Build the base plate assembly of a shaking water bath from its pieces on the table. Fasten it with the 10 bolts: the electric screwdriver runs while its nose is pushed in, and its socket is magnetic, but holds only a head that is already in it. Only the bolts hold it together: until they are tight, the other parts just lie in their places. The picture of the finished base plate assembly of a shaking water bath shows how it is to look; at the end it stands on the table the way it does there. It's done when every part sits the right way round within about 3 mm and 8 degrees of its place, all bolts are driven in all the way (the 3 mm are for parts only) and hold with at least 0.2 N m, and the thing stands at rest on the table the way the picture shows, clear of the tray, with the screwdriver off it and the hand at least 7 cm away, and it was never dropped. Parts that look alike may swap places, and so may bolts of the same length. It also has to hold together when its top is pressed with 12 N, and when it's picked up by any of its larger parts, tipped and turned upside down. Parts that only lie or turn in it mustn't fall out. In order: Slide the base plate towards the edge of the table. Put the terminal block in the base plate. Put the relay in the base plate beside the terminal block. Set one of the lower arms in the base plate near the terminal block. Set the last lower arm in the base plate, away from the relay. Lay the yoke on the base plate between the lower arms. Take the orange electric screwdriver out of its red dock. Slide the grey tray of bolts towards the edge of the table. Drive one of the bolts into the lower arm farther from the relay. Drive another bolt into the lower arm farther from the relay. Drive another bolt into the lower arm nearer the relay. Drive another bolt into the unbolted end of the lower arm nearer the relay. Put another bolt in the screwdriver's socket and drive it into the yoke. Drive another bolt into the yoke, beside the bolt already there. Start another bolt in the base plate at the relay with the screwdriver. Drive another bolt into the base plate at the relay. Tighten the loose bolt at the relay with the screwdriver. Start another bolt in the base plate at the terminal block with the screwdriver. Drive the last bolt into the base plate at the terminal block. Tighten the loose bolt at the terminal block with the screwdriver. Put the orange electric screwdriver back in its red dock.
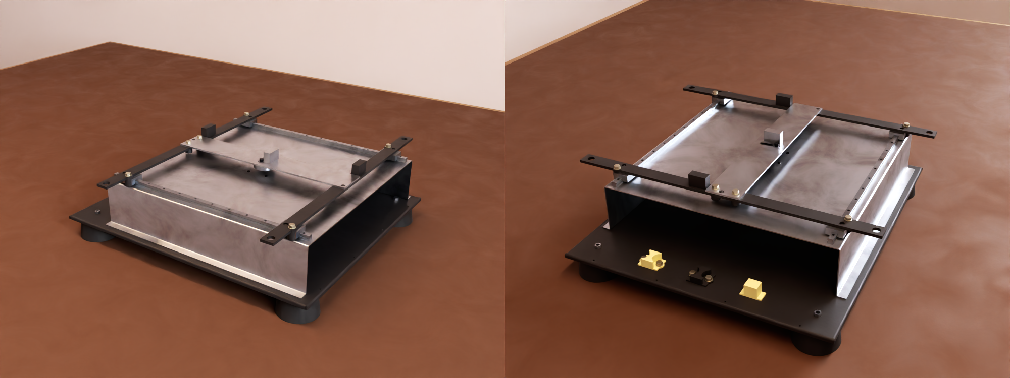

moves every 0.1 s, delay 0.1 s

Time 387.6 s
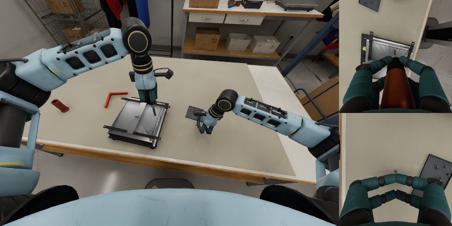C556 R541640318473596500501500600000t519495608i519505608m481505609r481495609e613578267 L482590324504600496499496400012t518515630i519486630m481495630r481504629e411549296 E500555

R492498499500500518500i499491493 L525502494500500488500i511541467
R491498499500500518500 L525503493500500488500i511541467
R491498499500500518500i499491492 L525502493500500489500i511541467
R490499499500500518500i499491492 L525502493500500489500i511541467
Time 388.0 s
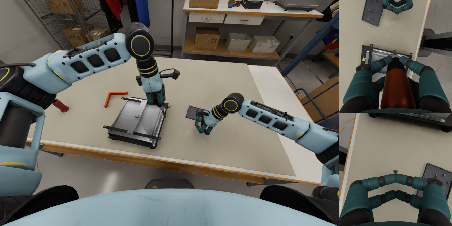C556 R537639318453588500501500600000t519496608i519505608m481505609r481495609e615578263 L491591322517598496498496400012t518515630i519486630m481495630r481504629e412552297 E500555

R491499499500500518500i499491492 L526502493500500488500i511541467
R491499499500500518500i499491492e502504493 L525502493501500488500i511541467
R490500500501500518500 L523503494501500489500i511541467
R490501500501500518500 L520505495500500490500i511541467
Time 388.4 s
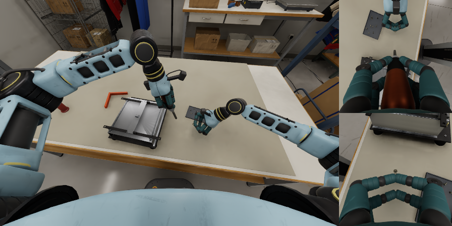C556 R534638318435576500500500600000t519496608i519505608m481505609r481495609e616580260 L500592320530595496498496400012t518515630i519486630m481495630r481504629e413556297 E500555

R490501500500501518500 L518508497500500492500i511541467e503508501
R490500499500501518500i499492493m500491493r500509493 L515510498500500494500i511541467
R490500499500501517500t500502498i499495496m500494496r500506496 L512512498i511541467
R491499499501500515500t500501500i499498498m500496498r500504498 L508512498i511540467
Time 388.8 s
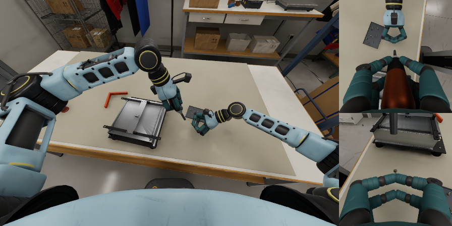C556 R530638318420560501501500600000t519496608i519504608m481505609r481495609e616583258 L508595319539592496497497400012t518515630i519486630m481495630r481504629e415559298 E500555

R492499498500500514500t500501499i499498498 L506512498i511540467
R493498498500500511500i499498498m500496497r500504497 L503508499i511540467
R494497498500500508500i499498498 L502505498i511540467
R495497499i499498498 Li511540467
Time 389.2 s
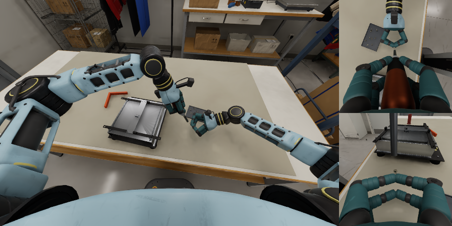C556 R527637318411546501501500600000t519496608i519504608m481506610r481494610e614587256 L510599319540592496497497400012t518515630i519486630m481495630r481504629e416561298 E500555

R497497499i499498498 Li511540467
R498498498i499498498 Li511540467
R499498498i499498498 Li511540467
Ri499498499 Li511540467
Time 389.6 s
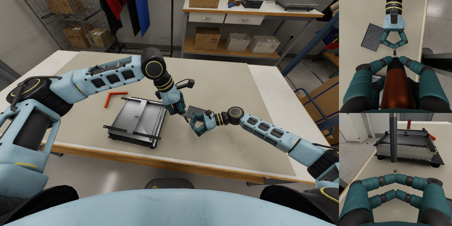C556 R526637318410543501501500600000t519496608i519505608m481506609r481494609e614588256 L511600318540592496497497400012t518514630i519486630m481495630r481504629e416561298 E500555

Ri499498499 Li511540467
Ri499498499 Li511540467
Ri499497498m500495496r500505496 Li511540467
Rt500502499i499496498m500494496r500506496 Li511540467
Rt500503498i499496497m500493495r500507495 Li511540467
Ri499496497 Li511540467
Ri499495497 Li511540467
Ri499495497 Li511540467
Rt500504497i499494496m500492494r500508494 Li511540467
Rm500491494r500509494 Li511540467
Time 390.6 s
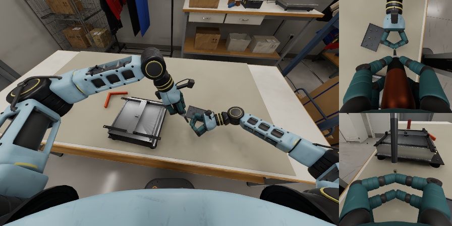C556 R526636318410543501501500600000t519495608i519504608m481506609r481495609e614588256 L511600318540592496497497400012t518514630i519486630m481495630r481504629e416561298 E500555

Ri500493495m500491493r500509493 Li511540467
Rt500505496i500493494m500490492 Li511540467
Ri500492494r500510492 Li511540467
Rt500506496m500489492 Li511540467
Li511540467
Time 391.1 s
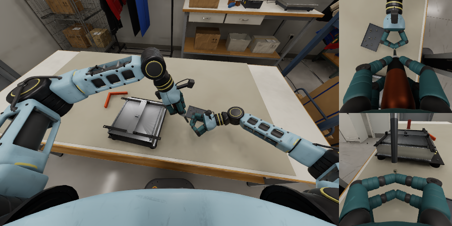C556 R526636318410543501501500600000t519495608i519504608m481505609r481495609e614588256 L511600318540592496497497400012t518514630i519486630m481495630r481504629e416561298 E500555

Li511540467
Rr500511492 Li511540467
Li511540467
Li511540467
Ri500491493 Li511540467
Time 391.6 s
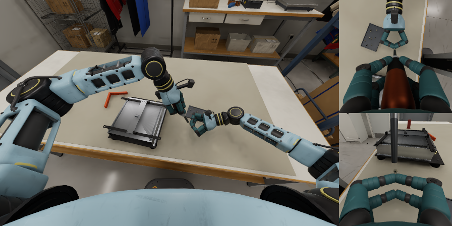C556 R526636318410543501501500600000t519496608i519504608m481505609r481495609e614588256 L511600318540592496497497400012t518514630i519486630m481495630r481504629e416561298 E500555

Li510540467
Li510540467
Li510540467
Li510540467
Li510540467
Li510540467
Li510540467
Li510540467
Li510540467
Li510540467
Li510540468
Li510540468
Li510540468
Li510540467
Li510540468
Li510540468
Li510540468
Li510540468
Li510540468
Li510540468
Li510540468
R498499499500500501500t500505496i500492494m500490492r500510492 Li510540468
R497498498499501502500i500493495m500491493r500509493 Li510540468
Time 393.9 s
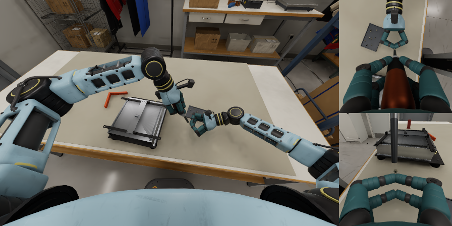C556 R526636318410543501501500600000t519496608i519504608m481505609r481495609e614588256 L511600318540592496497497400012t518514630i519486630m481495630r481504629e416561298 E500555

R496497498499501502500t500504497m500492494r500509494 Li510540468
R496495498i500494496r500508494 Li510540468
R497494499 Li510540468
R497493499 Li510540468
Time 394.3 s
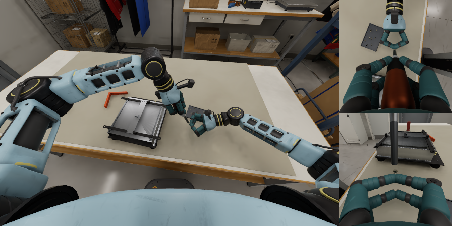C556 R525635318409541501502501600000t519496608i519504608m481505609r481495610e614588256 L511600318540592496497497400012t518514630i519486630m481495630r481504629e416561298 E500555

R497494499i500495496 Li510540468
Li510540468
R498497499 Li510540468
R498497499 Li510540468
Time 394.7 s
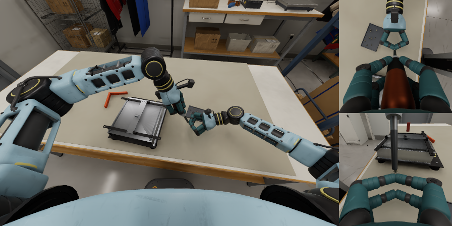C556 R524634318409541501502501600000t519496608i519504608m481505609r481495610e614588256 L511600318540592496497497400012t518514630i519486630m481495630r481504629e416561298 E500555

R498496499m500493495r500507495 Li510540468
R498496499 Li510540468
L499499499i510540468
R498497499 Li510540468
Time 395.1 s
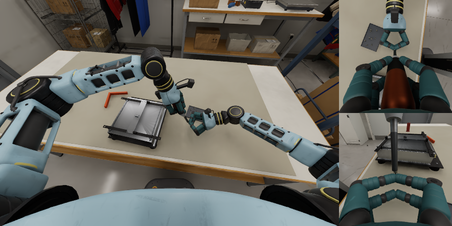C556 R524633318409541501502501600000t519496608i519504608m481505610r481495610e614588256 L511600318540592496497497400012t518514630i519486630m481495630r481504629e416561298 E500555

Li510540468
Rt500503497 Li510540468
Li510540468
Li510540468
Li510540468
R498499500 Li510540468
R497498500 Li510540468
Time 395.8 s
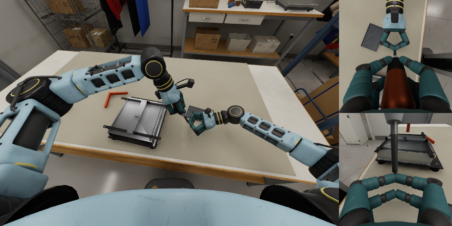C556 R524633318409541501502501600000t519495608i519504608m481505610r481495610e614588256 L511600319540592496497497400012t518514630i519486630m481495630r481504629e416561298 E500555

R497498499 Li510540468
Li510540468
Li510540468
Li510540468
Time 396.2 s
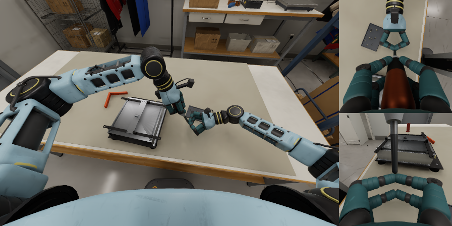C556 R523632318409541501502501600000t519495608i519504608m481505610r481495610e614588256 L510600319540592496498497400012t518514630i519486630m481495630r481504629e416561298 E500555

R498498499 Li510540468
Li510540468
Li510540468
Li510540468
R498498498 Li510540468
Li510540468
Li510540468
Li510540468
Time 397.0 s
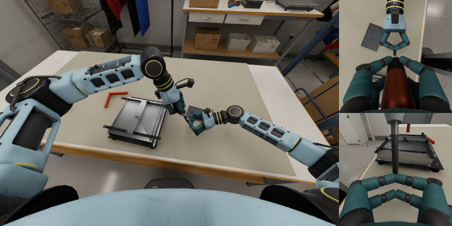C556 R523632318409541501502501600000t519495608i519504608m481505610r481495610e614588256 L510600319540592496498497400012t518514630i519486630m481495630r481504629e416561298 E500555

Li510540468
Li510540468
Ri500495497 Li510540468
Li510540468
R498498499 Li510540468
R497497500 Li510540468
R496496500 Li510540468
R495495499 Li510540468
Li510540468
Li510540468
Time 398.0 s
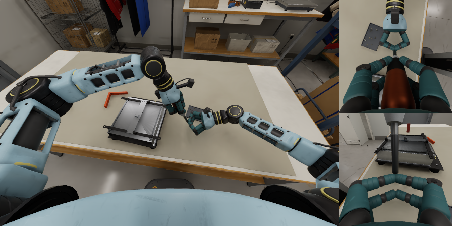C556 R522632318409541501502501600000t519495608i519504608m481505610r481495610e614588256 L510599319540592496498497400012t518514630i519486630m481495630r481504629e416561298 E500555

R498498499 Li510540468
R500500499 Li510540468
R501501499 Li510540468
Li510540468
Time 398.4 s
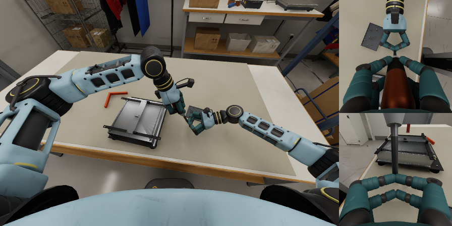C556 R522632318409540501502501600000t519495608i519504608m481505610r481495610e614588256 L510599319539592496497497400012t518514630i519486630m481495630r481504629e416561298 E500555

R500499499500500500500 Li510540468
Li510540468
Li510540468
Li510540468
Li510540468
Li510540468
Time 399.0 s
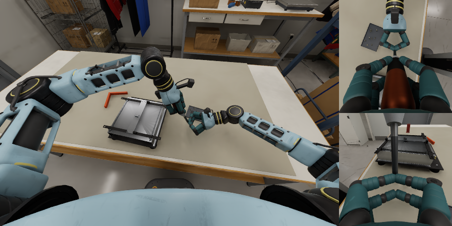C556 R523632318408540501502501600000t519495608i519504608m481505610r481495610e614588256 L511600319540592496497497400012t518514630i519486630m481495630r481504629e416561298 E500555

Li510540468
Li510540468
Li510540468
R499500499t500502499i500498499m500497498r500503498 Li510540468
R501500499t500499500i500501500m500501500r500499500 Li510540469
Rt500497500i500503500m500502500r500498500 Li510540469
R501500499t500495500i500505500m500504500r500496500 Li510540469
R501501499t500491500i500510500m500508499r500491499 Li510540469
Rt500491500i500509501r500493499 Li510540469
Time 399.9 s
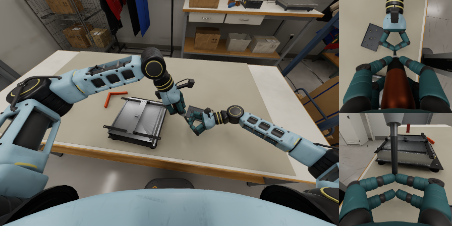C556 R523632318408540501502501600000t519492608i519507608m481509610r481491610e614588256 L511600318540592496497497400012t518514630i519486630m481495630r481504629e416561298 E500555

R501503499t500494500 Li510540469
R501504499t500498501e499499503 Li510540469
R502506499 Li510540469
R503508499 Li510540469
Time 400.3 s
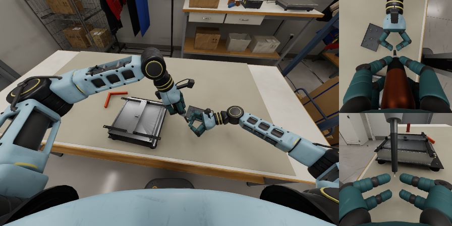C556 R524634318408540501502501600014t519484609i519515609m481515609r481485609e614588256 L511600319540592496497497400012t518514630i519486630m481495630r481504629e416561298 E500555

R504509499 Li510540469
R504509499 Li510540469
R503507499 Li510540469
Li510540469
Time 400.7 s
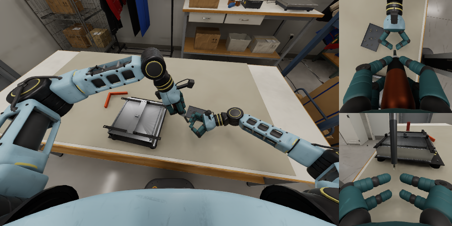C556 R525637318408540501502501600014t519485609i519515609m481515609r481485609e613589256 L511600319540592496497497400012t518514630i519486630m481495630r481504629e416561298 E500555

Li510540469
Li510540469
Li510540469
Li510540469
Li510540469
Li510540469
Li510540469
Li510540469
Li510540469
Li510540469
Li510540469
Li510540469
Li510540469
Li510540469
Li510540469
Li510540469
Li510540469
Li510540469
Li510540469
Li510540469
Li510540469
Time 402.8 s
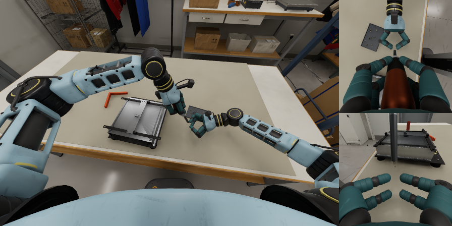C556 R525638318409540501502501600014t519485609i519515609m481515609r481485609e613589256 L511600319540592496497497400012t518514630i519486630m481495630r481504629e416561298 E500555

Li510540469
Li510540469
Li510540469
Li510540469
Li510540469
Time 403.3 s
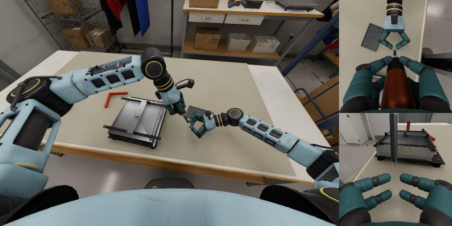C556 R525638318409540501502501600014t519485609i519515609m481515609r481485609e613589256 L511600319540592496497497400012t518514630i519486630m481495630r481504629e416561298 E500555

Li510540469
Li510540469
Li510540469
Li510540469
Li510540469
Li510540469
Li510540469
R500499499500500499500t500501499i500499500m500498499r500501499 L498497499i510540469
R502499499500500496500t500504497i500494497m500494496r500506496 L496493498i510540469
R504498499500500492500t500508495i500489493m500489492r500511492 L491489496500500501500i510540469
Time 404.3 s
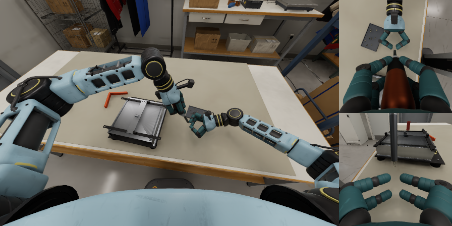C556 R525638318409541501502501600014t519485609i519515609m481515609r481485609e613589256 L511600319540592496497497400012t518514630i519486630m481495630r481504629e416561298 E500555

R507496499500499487500t500510493i500486489m500486489r500515489 L484485493500500504500i510540469
R510495499501499481500i500489493m500489493r500511493 L477483490500500507500i510540469
R513494498501499474500t500496505i500506506m500506506r500494506 L468484486501500511500i510540469
R516494499501500470500t500495505 L462487482501500514500i510540469
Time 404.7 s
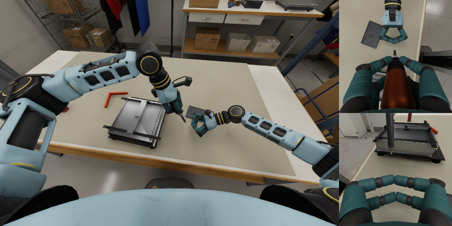C556 R528637318415553500501501600000t519493604i519504602m481506603r481495603e615585257 L506596317537593496498497400012t518514630i519486630m481495630r481504629e414559297 E500555

R518494499501500469500 L458490479500500516500i510540469
R519495502501499469500 L457493478500500517500i510540469
R522498508501498470500 L458496478500500517500i510540469e486485492
R524501516501496471500 L460500479500500517500i510540469
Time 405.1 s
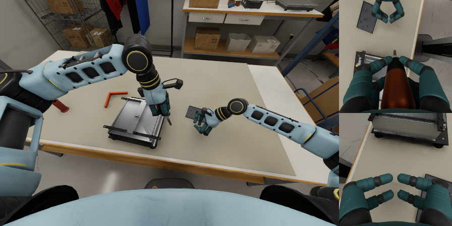C556 R535636318439579501501500600007t519488609i519511609m481512609r481489609e617577260 L492592311520598497498498400012t518514630i519487630m481495630r481504629e408554295 E500555

R527503525501494474500 L466504482500500514500i510540469
R530505532501492476500 L474508486500500511500i510540469
R534507538501491478500 L483511491500500507500i510540469
R535509540502489479500 L491512494i510540469
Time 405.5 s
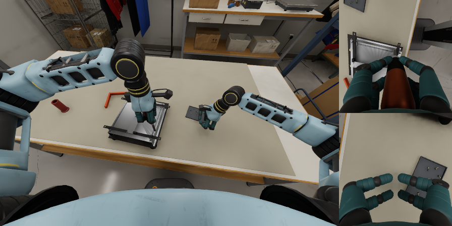C556 R547638327470595499493499600008t519488609i519512609m481512609r481488609e611577271 L479595305503600498499498400012t519514630i519487630m481495630r481504629e403552292 E500555

R533511538503489480500 L496509497499500502500i510540469
R528513533503490482500 L498505498i510540469
R523519526503492485500 L499502498i510540469
R517524519503494489500 Li510540469
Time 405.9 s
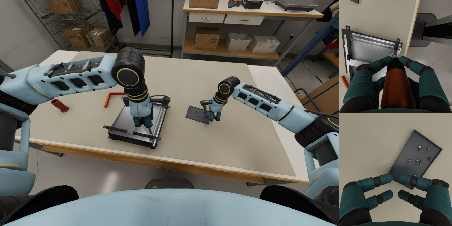C556 R558642339490599498483500598008t519488609i519512609m481512609r481488609e606577277 L478598304500600498499498400012t519514630i519487630m481495630r481504629e403553292 E500555

R511526511502496493500 Li510540469
R505524505e492505506 Li510540469
R501519501 Li510540469
R500512499 Li510540469
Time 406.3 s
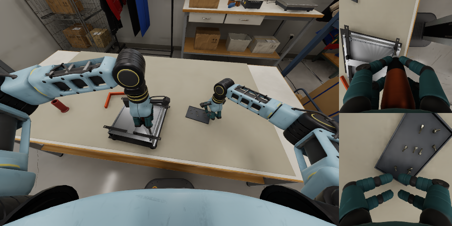C556 R563650344500600500477500597008t519488609i519512609m481512609r481488609e602579280 L478598304500600497499497400012t519514630i519487630m481495630r481504629e403553292 E500555

Li510540469
Li510540469
R500500499 Li510540469
Li510540469
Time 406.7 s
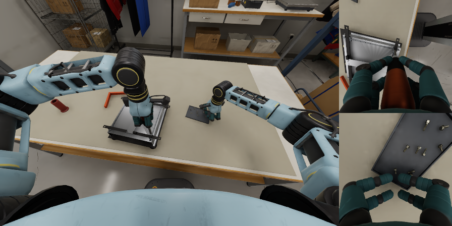C556 R563653344500600500477500597008t519488609i519512609m481512609r481488609e601579281 L478598304500600497499497400012t519514630i519487630m481495630r481504629e403552292 E500555

Li510540469
Li510540469
Li510540469
Li510540469
Li510540469
Li510540469
Li510540469
Li510540469
Li510540469
Li510540469
Li510540469
Li510540469
Li510540469
Li510540469
Li510540469
Li510540469
Li510540469
Li510540469
Li510540469
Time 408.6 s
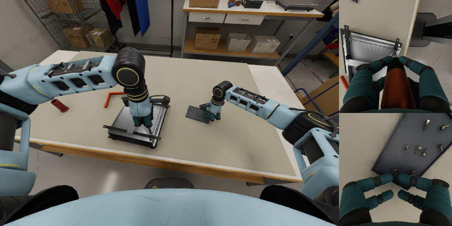C556 R563653345500600500477500597008t519488609i519512609m481512609r481488609e601579281 L478598304500600497499497400012t519514630i519487630m481495630r481504629e403552292 E500555

Li510540469
Li510540469
L500500499i510540469
L501502499i510540469
L502505498i510540469
L503507498i510540469
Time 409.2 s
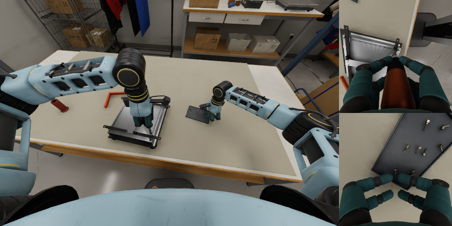C556 R563653345500600500477500597008t519488609i519512609m481512609r481488609e601579281 L478599304500600497499497400012t519514630i519487630m481495630r481504629e403553292 E500555

L503507498501500500500i510540469
L501505498i510540469
L500503498i510540469
L499502499i510540469
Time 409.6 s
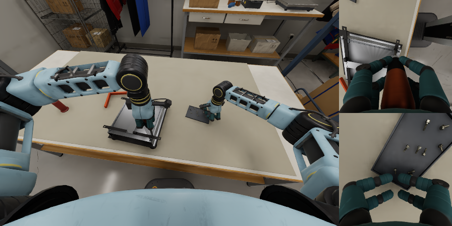C556 R563653344500600500477500597008t519488609i519512609m481512609r481488609e601579281 L479601303500600498499498400012t519514630i519487630m481495630r481505629e404554292 E500555

Li510540469
L500501500i510540469
Li510540469
Li510540469
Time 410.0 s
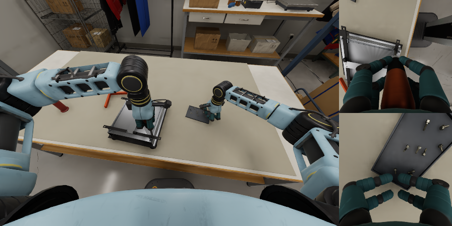C556 R563653345500600500477500597008t519488609i519512609m481512609r481488609e601579281 L479602303500600498499498400012t519514630i519487630m481495630r481505629e404554292 E500555

Li510540469
Li510540469
Li510540469
Li510540469
Li510540469
Li510540469
Li510540469
Li510540469
Li510540469
L499499498i510540469
L499500498i510540469
L500501498i510540469
L500501498i510540469
L500502498i510540469
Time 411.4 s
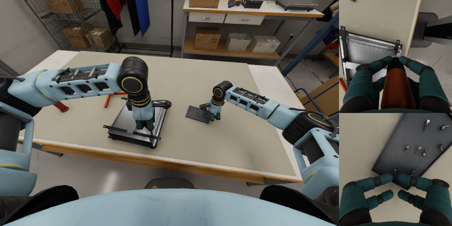C556 R563653345500600500477500597008t519488609i519512609m481512609r481488609e601579281 L479603303500600498499498400012t519514630i519487630m481495630r481505629e404555292 E500555

L500502498i510540469
Li510540469
Li510540469
Li510540469
